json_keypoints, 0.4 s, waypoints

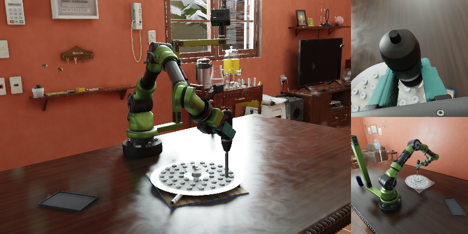R 484 9 936, -5 79 -61, 100 7 1, 36. Camera 1256 -786 1228, -77 60 -21, 62 79 -3
{"arm": {"points": [490.3, -85.2, 1009.6, 456.3, 7.4, 935.7, 512.5, 11.2, 936.0]}}

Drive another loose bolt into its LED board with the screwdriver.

{"arm": {"points": [490.3, -84.2, 1005.5, 461.2, 8.7, 931.6, 507.7, 11.9, 932.0]}}
